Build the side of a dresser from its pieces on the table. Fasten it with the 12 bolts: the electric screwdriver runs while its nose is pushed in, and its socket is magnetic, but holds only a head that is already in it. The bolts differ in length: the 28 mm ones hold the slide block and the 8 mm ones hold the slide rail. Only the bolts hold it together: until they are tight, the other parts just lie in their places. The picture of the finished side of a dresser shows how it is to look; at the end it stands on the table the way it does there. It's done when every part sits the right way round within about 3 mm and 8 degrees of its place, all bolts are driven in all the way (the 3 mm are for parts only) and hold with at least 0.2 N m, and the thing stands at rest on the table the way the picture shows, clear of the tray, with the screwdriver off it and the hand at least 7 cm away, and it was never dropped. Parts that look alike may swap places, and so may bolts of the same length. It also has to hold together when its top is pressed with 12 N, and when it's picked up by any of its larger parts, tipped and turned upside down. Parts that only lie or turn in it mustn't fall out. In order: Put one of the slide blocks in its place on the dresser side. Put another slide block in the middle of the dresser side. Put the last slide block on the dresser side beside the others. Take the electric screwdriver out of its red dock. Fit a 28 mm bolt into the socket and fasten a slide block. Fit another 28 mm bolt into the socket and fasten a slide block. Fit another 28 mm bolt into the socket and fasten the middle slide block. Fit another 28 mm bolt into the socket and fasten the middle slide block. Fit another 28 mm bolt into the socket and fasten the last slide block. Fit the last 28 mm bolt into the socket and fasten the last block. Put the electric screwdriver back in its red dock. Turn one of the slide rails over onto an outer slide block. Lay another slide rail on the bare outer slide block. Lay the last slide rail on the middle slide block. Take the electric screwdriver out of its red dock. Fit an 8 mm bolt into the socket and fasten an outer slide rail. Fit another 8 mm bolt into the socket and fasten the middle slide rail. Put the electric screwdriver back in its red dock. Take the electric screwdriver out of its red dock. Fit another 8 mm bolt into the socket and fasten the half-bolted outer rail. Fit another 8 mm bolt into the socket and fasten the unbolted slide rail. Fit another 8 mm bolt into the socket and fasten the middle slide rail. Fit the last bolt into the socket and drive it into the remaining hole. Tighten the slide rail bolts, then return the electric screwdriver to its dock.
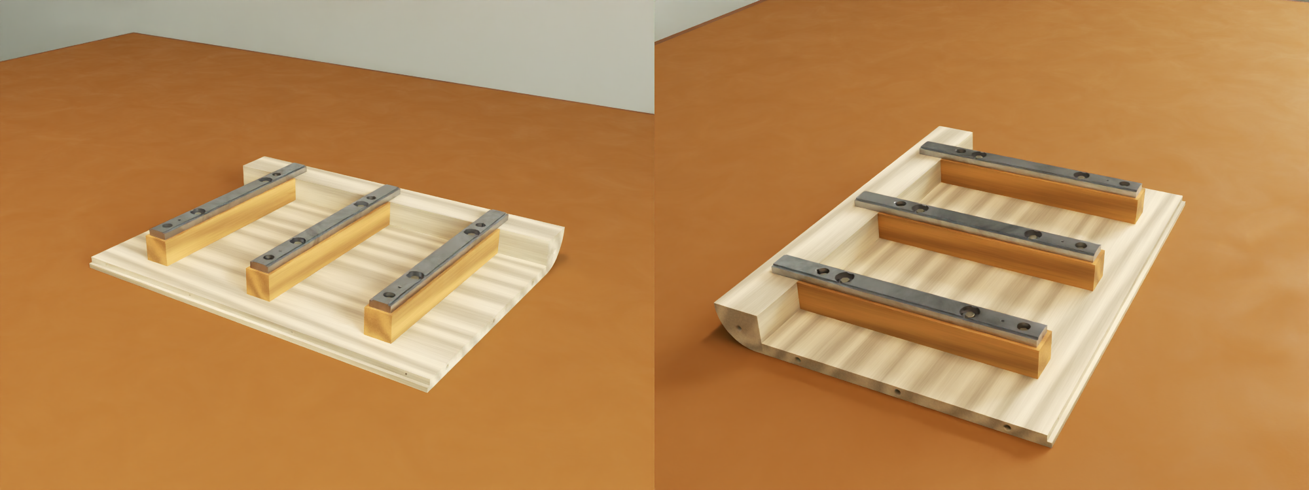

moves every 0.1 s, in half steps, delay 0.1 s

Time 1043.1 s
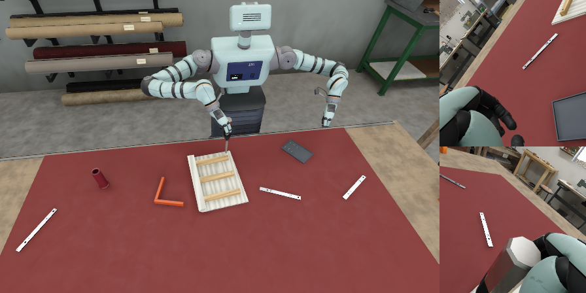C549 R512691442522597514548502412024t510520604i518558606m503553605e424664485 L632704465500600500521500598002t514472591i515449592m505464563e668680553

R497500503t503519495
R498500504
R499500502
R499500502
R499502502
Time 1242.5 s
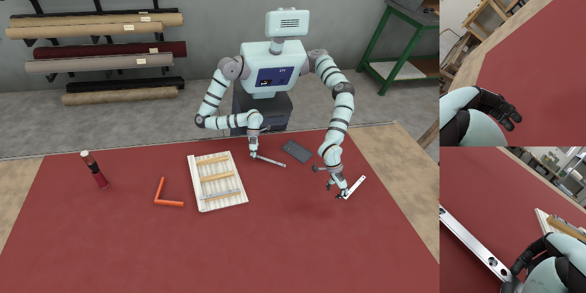C549 R551745449513599494478497403006t515527590i515552591m505538553e481723494 L629728385501600500436501576033t513484605i520438605m505438605e640657469

R495484476501476507500
R499484464502470510500
R500484461502470510500
R505482460500470509500
R507480461499470508500e490458465
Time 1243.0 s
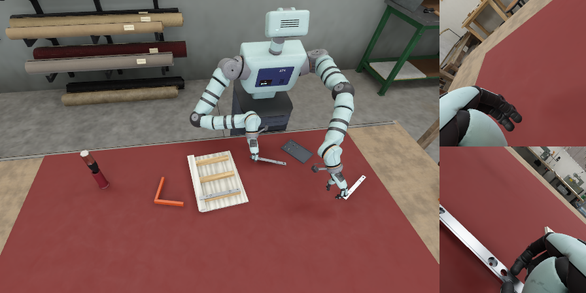C549 R550742441506600498502498400005t515527590i515552591m505538553e476714487 L629728385501600500436501576033t513484605i520438605m505438605e640657469

R508482464499472506500
R507486466498476505500t500508497
R504488476498482505500
R504492486498488504500
R504494495
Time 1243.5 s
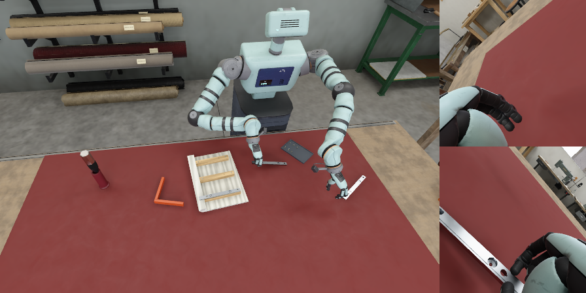C549 R551739432500600497525497403005t515527590i515552591m505538553e475706480 L629728385501600500436501576033t513484605i520438605m505438605e640657469

R502496501
hold
hold
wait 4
L501486503
Ri501493497 L503474503
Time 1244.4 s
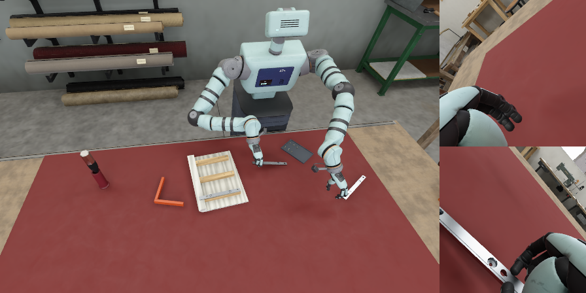C549 R552739431500600497526497403005t514527590i515552591m505538553e475705480 L629728385501600500436501576033t513484605i520438605m505438605e640657469

L504460506
L506448507
L504452506
L501466503
L499482502
